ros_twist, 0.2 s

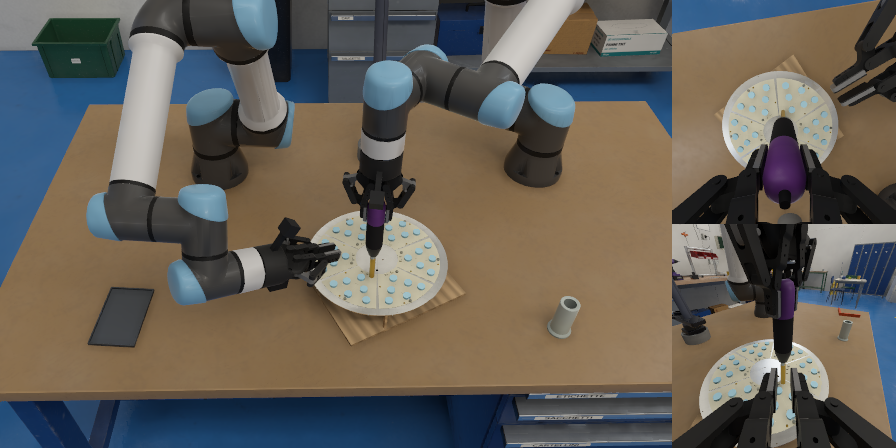R 536 -139 194, -48 84 -27, 87 50 1, 14. L 478 -42 251, 0 -1 -100, -14 -99 1, 35. Camera 1305 -138 1034, -71 2 -70, 2 100 0

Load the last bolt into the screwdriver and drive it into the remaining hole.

right_twist: {linear: {x: 0.000, y: 0.000, z: 0.000}, angular: {x: 0.00, y: 0.00, z: 0.00}}
right_gripper: {position: 0.014}
left_twist: {linear: {x: 0.000, y: 0.000, z: -0.009}, angular: {x: 0.00, y: 0.00, z: 0.00}}
left_gripper: {position: 0.025}
